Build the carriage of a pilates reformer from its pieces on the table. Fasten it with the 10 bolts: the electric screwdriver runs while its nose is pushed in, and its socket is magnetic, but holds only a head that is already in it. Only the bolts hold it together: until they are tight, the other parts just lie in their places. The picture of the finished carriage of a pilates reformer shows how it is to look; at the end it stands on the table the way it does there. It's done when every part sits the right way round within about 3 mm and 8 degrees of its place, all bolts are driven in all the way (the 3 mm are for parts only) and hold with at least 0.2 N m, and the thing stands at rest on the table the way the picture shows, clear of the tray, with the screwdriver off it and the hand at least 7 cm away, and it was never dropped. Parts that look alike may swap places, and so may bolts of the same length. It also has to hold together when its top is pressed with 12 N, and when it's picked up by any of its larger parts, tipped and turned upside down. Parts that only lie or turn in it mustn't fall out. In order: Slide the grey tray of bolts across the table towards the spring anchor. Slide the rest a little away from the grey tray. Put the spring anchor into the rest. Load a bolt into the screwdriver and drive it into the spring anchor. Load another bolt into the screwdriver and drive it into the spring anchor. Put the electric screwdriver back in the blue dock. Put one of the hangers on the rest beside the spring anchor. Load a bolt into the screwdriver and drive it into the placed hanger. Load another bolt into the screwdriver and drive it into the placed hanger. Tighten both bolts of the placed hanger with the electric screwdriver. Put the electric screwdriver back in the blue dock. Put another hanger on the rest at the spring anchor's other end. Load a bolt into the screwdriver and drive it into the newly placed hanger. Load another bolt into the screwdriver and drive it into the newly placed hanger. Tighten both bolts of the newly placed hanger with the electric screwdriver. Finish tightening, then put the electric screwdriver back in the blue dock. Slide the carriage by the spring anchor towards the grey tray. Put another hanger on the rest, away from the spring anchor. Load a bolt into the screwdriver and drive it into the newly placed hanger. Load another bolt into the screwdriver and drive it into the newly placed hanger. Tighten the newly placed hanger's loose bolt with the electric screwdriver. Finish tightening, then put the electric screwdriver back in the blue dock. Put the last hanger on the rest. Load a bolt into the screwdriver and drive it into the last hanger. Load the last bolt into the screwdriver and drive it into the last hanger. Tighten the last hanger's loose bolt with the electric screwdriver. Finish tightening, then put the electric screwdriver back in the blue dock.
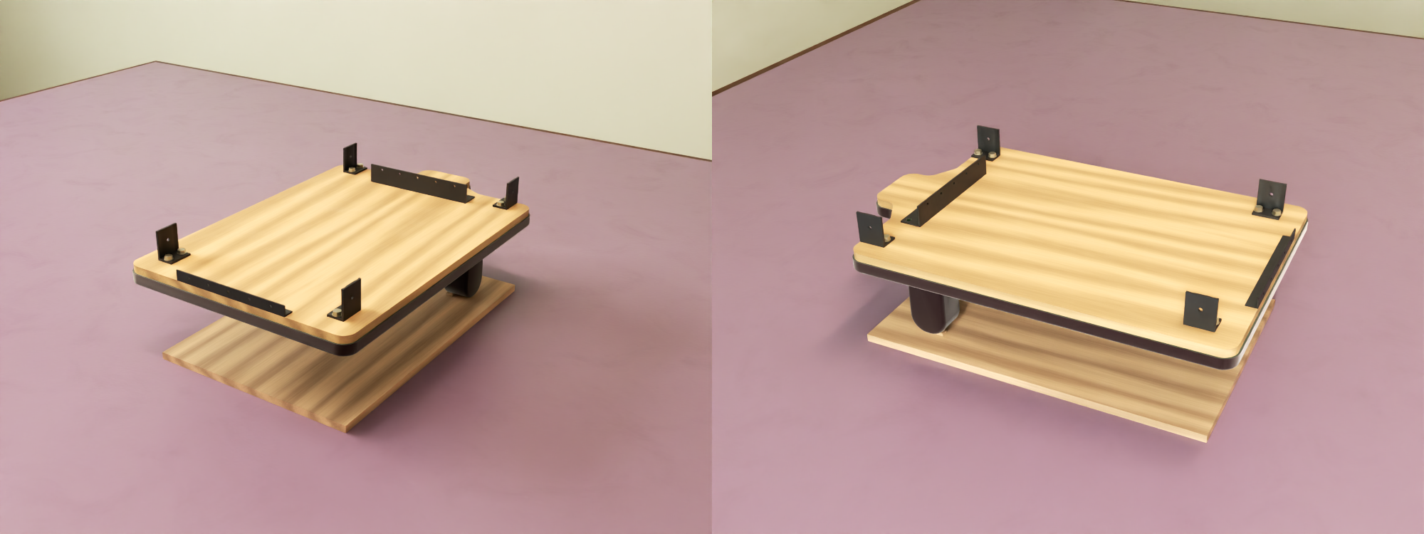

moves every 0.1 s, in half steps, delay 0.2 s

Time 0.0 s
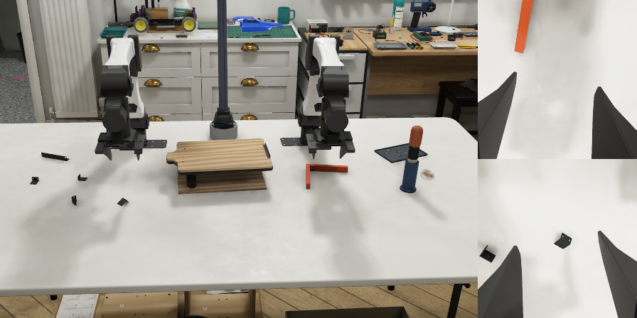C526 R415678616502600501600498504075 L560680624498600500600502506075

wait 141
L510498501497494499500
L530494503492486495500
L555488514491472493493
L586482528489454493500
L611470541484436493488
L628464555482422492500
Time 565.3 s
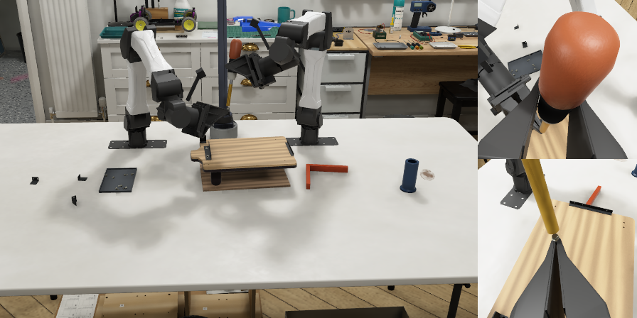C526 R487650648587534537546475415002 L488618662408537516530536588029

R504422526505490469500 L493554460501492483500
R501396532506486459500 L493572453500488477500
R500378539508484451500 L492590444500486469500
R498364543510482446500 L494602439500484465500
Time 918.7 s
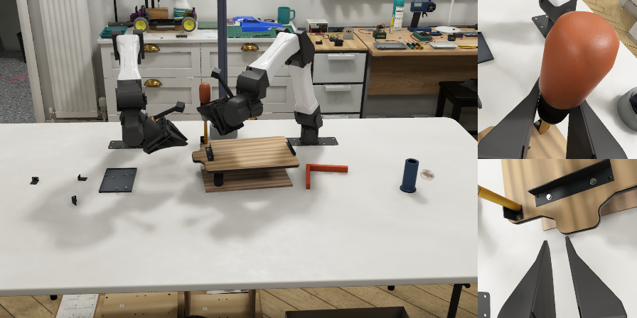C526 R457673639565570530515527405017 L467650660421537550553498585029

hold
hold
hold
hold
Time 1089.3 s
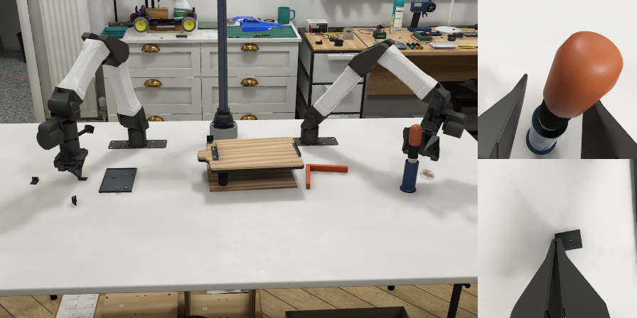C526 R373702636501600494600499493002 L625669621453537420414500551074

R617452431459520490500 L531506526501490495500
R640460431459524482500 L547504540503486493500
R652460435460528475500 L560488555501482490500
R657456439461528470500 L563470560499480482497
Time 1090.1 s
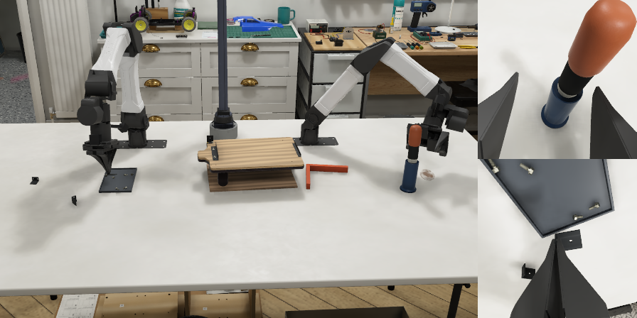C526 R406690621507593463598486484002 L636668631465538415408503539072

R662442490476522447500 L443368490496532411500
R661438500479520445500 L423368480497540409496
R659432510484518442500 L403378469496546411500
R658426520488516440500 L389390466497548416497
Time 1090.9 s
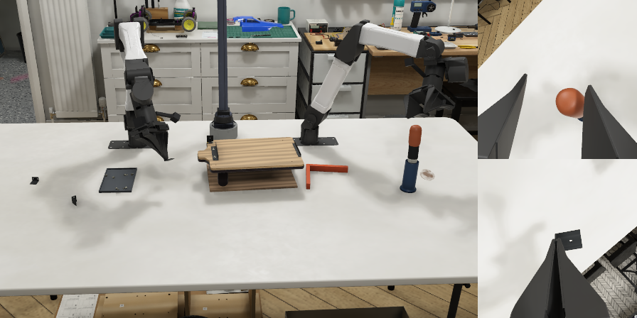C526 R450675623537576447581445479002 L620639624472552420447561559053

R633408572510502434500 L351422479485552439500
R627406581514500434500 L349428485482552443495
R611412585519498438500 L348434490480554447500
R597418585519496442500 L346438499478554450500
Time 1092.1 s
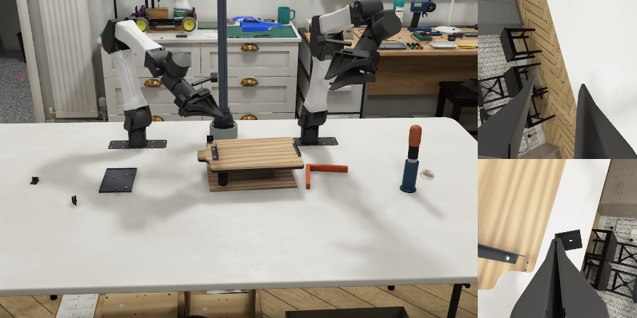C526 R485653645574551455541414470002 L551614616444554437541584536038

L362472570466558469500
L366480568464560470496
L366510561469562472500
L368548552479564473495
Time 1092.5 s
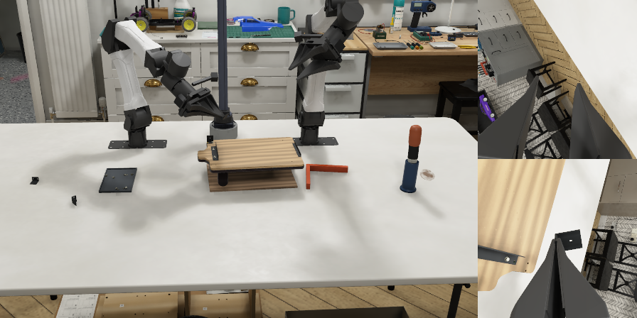C526 R485653645574551455540414469002 L530611621434554447556582513035

L378586545487562470500
L385612538492560470495
L402636528494556466500
L416648519494552466497
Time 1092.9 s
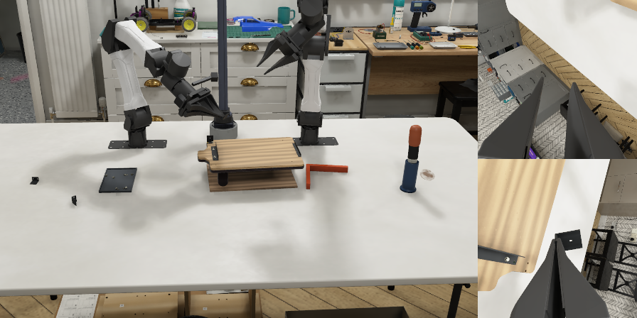C526 R485653645574551455540414469002 L506614633424556468564575481021

L435652513495546468500
L454648509494538471500
L472628503495530475500
L484600496493522481500
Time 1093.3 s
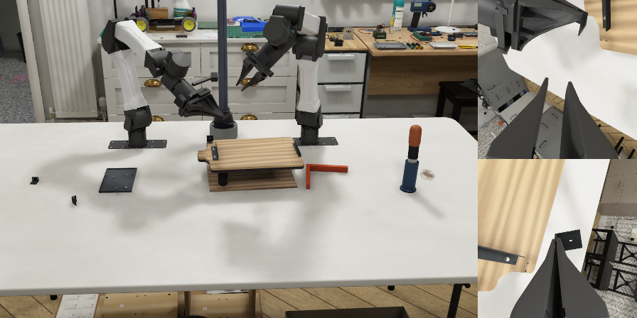C526 R485653645574551455540414469002 L493633640427567489566567466018

L490566487
L495542484491510493503
hold
L496526486495504496496
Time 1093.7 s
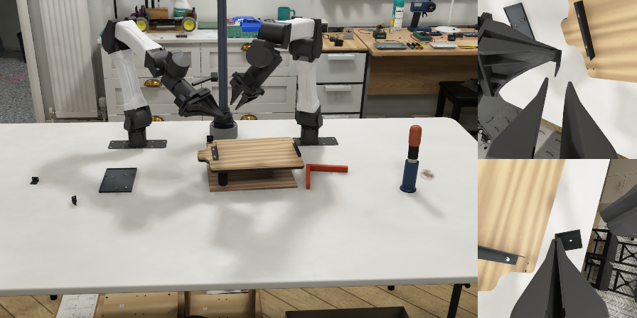C526 R485653645574551455540414469002 L490645642431573497567562459018

hold
hold
L498526489499502494506
hold
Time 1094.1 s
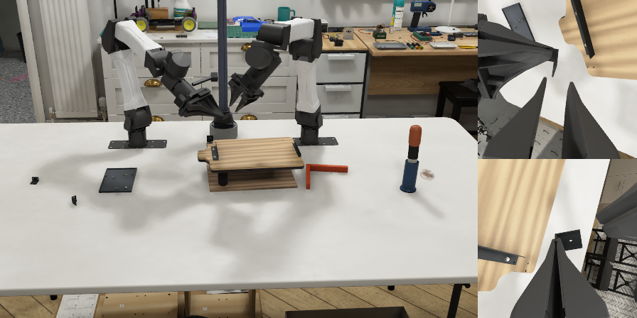C526 R485653645574551455540414469002 L490645642431572496566561457021

hold
hold
hold
hold
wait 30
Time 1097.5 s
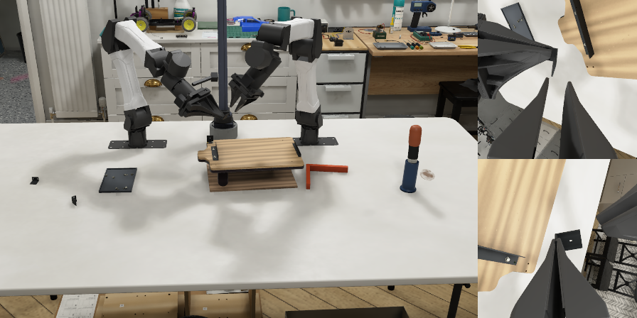C526 R485653646574551455540414469002 L490645642431573496567561457017

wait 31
L499514494498500497500
L500496500496498500500
L498490504494498501500
L495494508
L489500509492498502503
L486506511
L480518505494498501496
L474536495499498498500
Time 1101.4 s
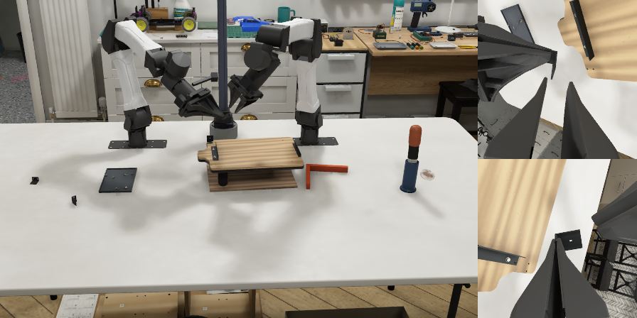C526 R485653646574551455540414469002 L489646642431573496566561457020

L472544489501498497500
L477540488501496497497
L481536488
L487532489502496496500
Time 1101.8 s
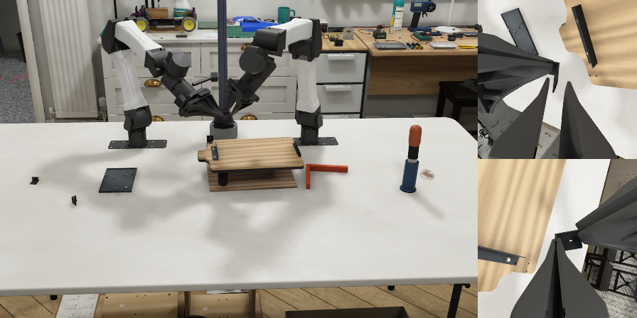C526 R485653646574551455541414469002 L486649643431572497566561456013

hold
hold
hold
L493524492504496495496
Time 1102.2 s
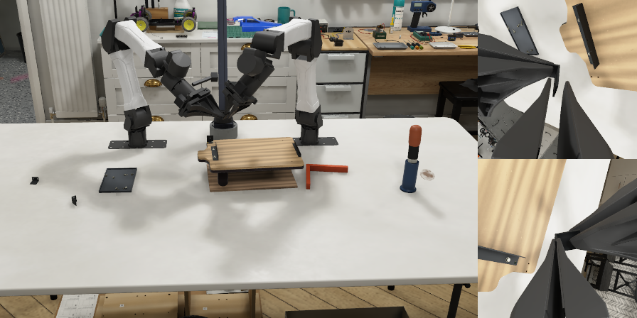C526 R485653646574551455541414469002 L485650643431572496566561456013

hold
L493524492504498495497
hold
L495524491501498495497
hold
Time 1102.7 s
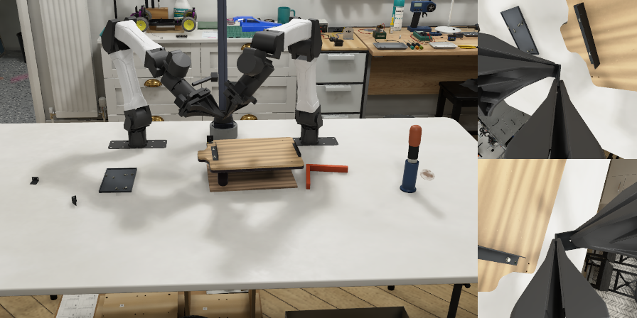C526 R485653646574551456541414469002 L485651643431572497566561456002

hold
hold
hold
hold
L497524490501498495500
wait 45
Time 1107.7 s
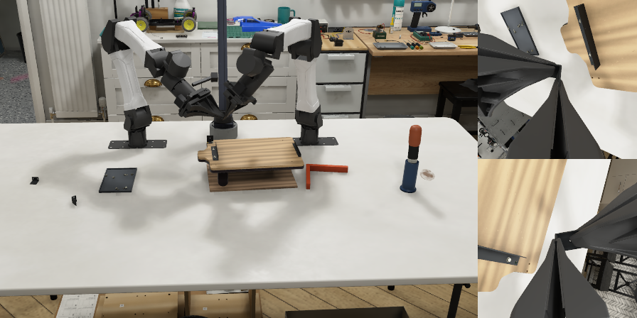C526 R485653646574551456541414469002 L485651643431572497566561456001

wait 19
R506486510499496494514
R506486510499496494507
hold
R507480508498496492500
R504478507 L496516493501498497500
R498468504494496494500 L498504497500500500500
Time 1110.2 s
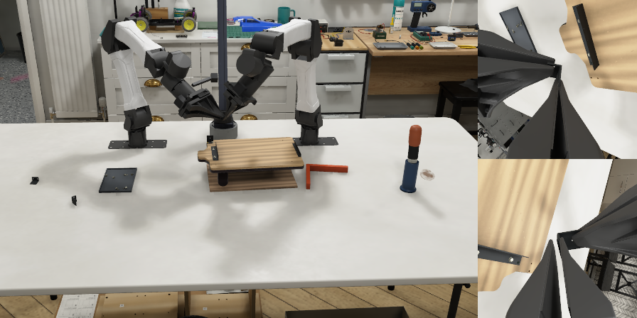C526 R485654646573551456541414468007 L485651643431572497566561457001

R492460502492498495500 L499494498499500503500
R482454506 L500492500
R473452509495500496500 L499496498498502501500
R457454502500508496500 L496508493493508497500
R441474486509518499500 L493522483488514491500
R419526465523534512500 L488534468477526485500
R400574445536546521500 L481548453468536482500
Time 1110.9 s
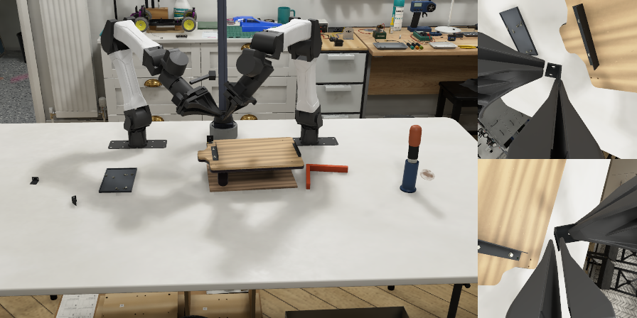C526 R482651646573551454540414468007 L485651643431572497566561456001

R385596436545556525500 L481560444458548476500
R373606431549562524500 L483568440451556473500
R367614437553566522500 L486572436445564470500
R359614446552568521506 L486572434442568469500
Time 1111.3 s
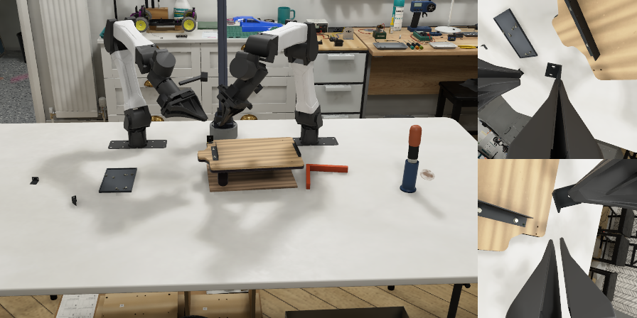C526 R470655638562558447537419454007 L482655638434575497562553442001

R355610460552570518500 L485574435444570468500
R352612474554570517497 L483574436446570467500
R347610489555572514500 L485572439451568469500
R344606504557572513500 L487570447459560471500
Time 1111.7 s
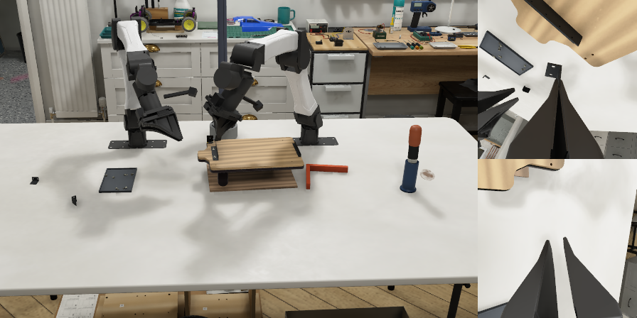C526 R452667627540573444525433430013 L479664630441580495547530417001

R345600520556572511500 L494564459471548475500
R347596532556572509500 L499554470481534479500
R349594552558574507500 L502542480488524484500
R357592569559574505500 L502530487495514487500
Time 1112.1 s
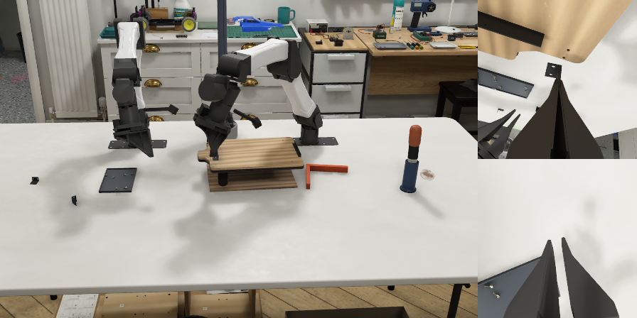C526 R429679623518586451501450413010 L475673623448585494524508403001

R369592585559570502500
R388588590558564500504 L500514496498506492500
R418582586554550496500
R446574574548538495500
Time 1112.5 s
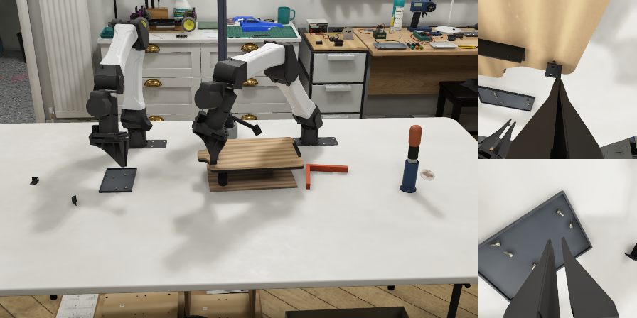C526 R408689627502595468471470409010 L475677620452588494517503401001

R471560557539524495497
R486546543530514496500
R493532532
hold
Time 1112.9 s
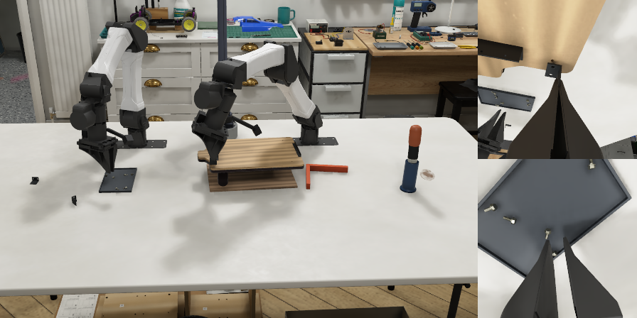C526 R397698635499599487452488413011 L475677620452588494516502401001

hold
hold
hold
hold
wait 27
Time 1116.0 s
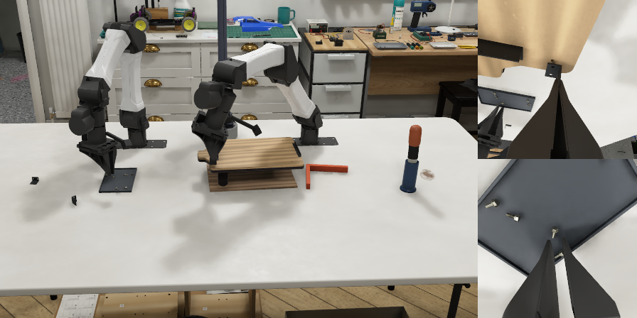C526 R397701637500600492451493413011 L475677620452588494516502401001

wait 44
R495512515
R493510509505504501500 L500516504502504496500
R493508500502500503500 L499516505506504499500
R491508496500500504500 L500516507
L501516509
L501516509508504498500
R489508497 L500518512
R490510499 L500522512
R490514499504500502500 L500528512510504497500
R491516501 L502534511511504496500
L500538512
R491514501505500504500 L500540512
R490514499 L502538511511504496500
R491516501507500503500 L502536511
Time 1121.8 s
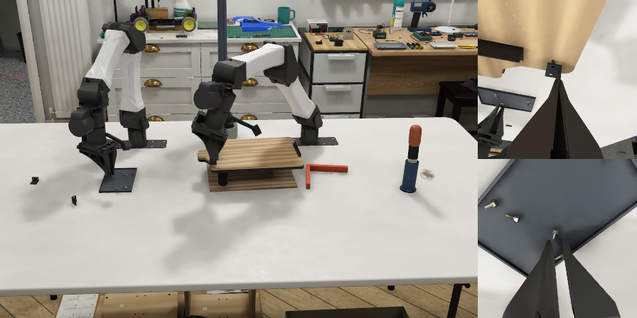C526 R397701637500600493451494413011 L475677620452588495516503401001

R491518501
R491518501505500501500
R491516501
R490514499504500502500
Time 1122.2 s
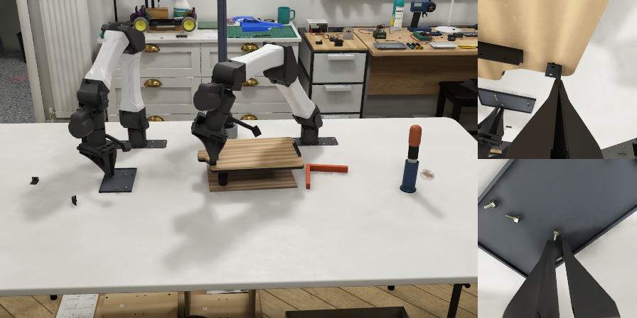C526 R397703638501600495451496413011 L475678620452588495516504401001

R492510498
R495502499499500503500
R498492497497500502497
R499490498
hold
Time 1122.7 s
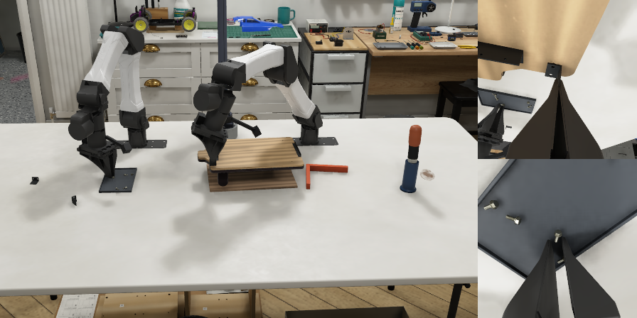C526 R397703638501600496451497413011 L475678620452588495516504401001

hold
R495490496
R498490492494500501500
R498488489493500500500
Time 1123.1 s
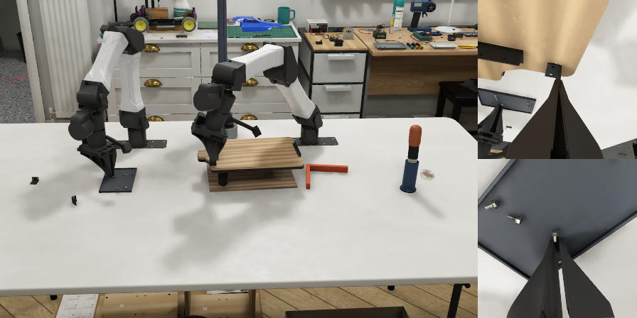C526 R397703638501600496451497413006 L475678620452588495516504401001

R501488486490500499500
R504486484489500497500
R506486483488500495500
R508486482
R507486480488500495500
R506488483
R506498487494500494500
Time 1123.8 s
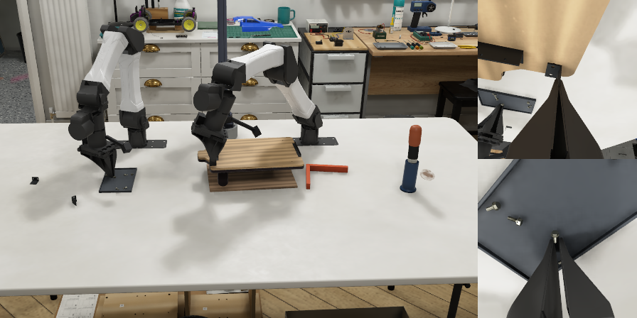C526 R398703638503600496451497413006 L475678620452588496516504401001

R508508490498500492500
R510512494502500492500
R510516494
R509514495
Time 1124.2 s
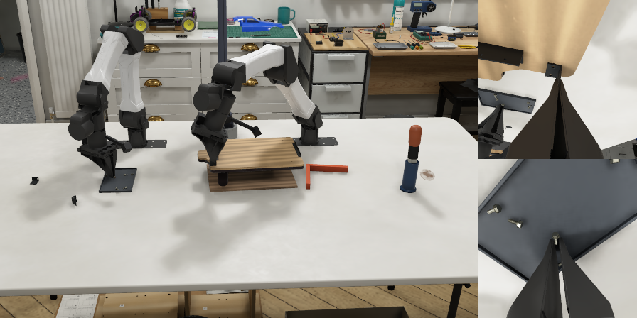C526 R398703637504600495451497413006 L475678620452588496516504401001

R509512495503500493497
hold
hold
R507512496
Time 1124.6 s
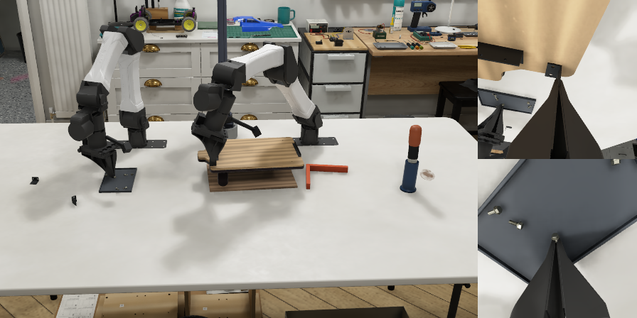C526 R398703637505600495451498413001 L475678620452588496516504401001

hold
hold
hold
R507512496501502495506
